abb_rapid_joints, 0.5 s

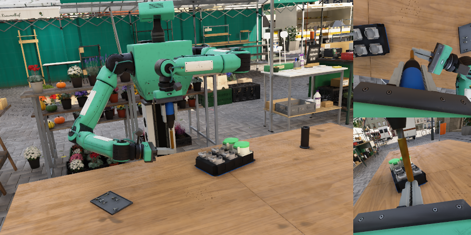R joints 16 36 -29 96 -63 59 -81, 536 -122 128, 9 98 -16, 100 -9 0, 3. L joints 89 3 -87 87 88 -93 84, 537 -114 273, 1 1 -100, 0 -100 -1, 36. Torso joints 673. Base. Camera 1671 -445 600, -92 29 -27, 32 94 -7
T_ROB_R: MoveAbsJ [16.0,36.1,-28.6,95.9,-63.5,59.5,-81.5], vmax, fine, tool0;
T_ROB_R: g_MoveTo 2.7;
T_ROB_L: MoveAbsJ [89.1,3.1,-87.4,86.9,88.3,-92.7,83.7], vmax, fine, tool0;
T_ROB_L: g_MoveTo 35.8;
Set_torso [672.9];
Set_base [0.0,0.0,0.0];

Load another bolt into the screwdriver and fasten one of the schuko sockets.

T_ROB_R: MoveAbsJ [16.0,36.1,-28.7,96.0,-63.5,59.4,-81.3], vmax, fine, tool0;
T_ROB_R: g_MoveTo 17.7;
T_ROB_L: MoveAbsJ [89.0,3.3,-87.4,87.1,88.2,-92.5,83.7], vmax, fine, tool0;
T_ROB_L: g_MoveTo 0.0;
Set_base [0.0,-0.1,0.0];
